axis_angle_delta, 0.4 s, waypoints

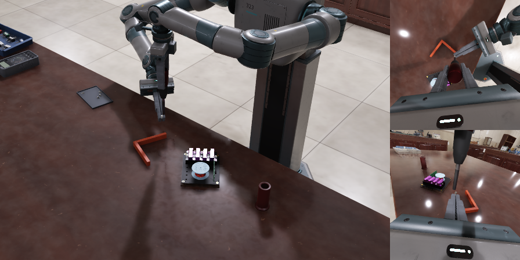R 540 -143 94, 60 71 -37, 76 -65 0, 2. L 546 -127 254, 0 0 -100, -90 -44 0, 37. Base. Camera 1709 943 1217, -63 -50 -60, -63 77 2

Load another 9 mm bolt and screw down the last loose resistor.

right position: 0.0 0.0 0.0; gripper: 0.0
left position: -0.1 0.0 0.1; rotation: 0.00 -0.01 1.00 19.6; gripper: 2.8
base: 0.0 0.0 0.0
